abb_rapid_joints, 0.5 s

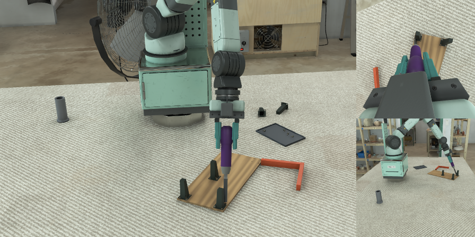R joints -36 46 -20 103 1 11 31, 548 130 159, 42 -7 -90, -14 -99 1, 35. Camera 1819 -6 840, -91 0 -42, 3 100 -4
MoveAbsJ [-36.3,46.3,-20.2,103.5,1.4,10.7,31.0], vmax, fine, tool0;
g_MoveTo 34.9;

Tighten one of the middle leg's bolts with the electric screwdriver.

MoveAbsJ [-37.0,45.1,-20.7,103.2,1.3,12.2,31.1], vmax, fine, tool0;
g_MoveTo 25.0;
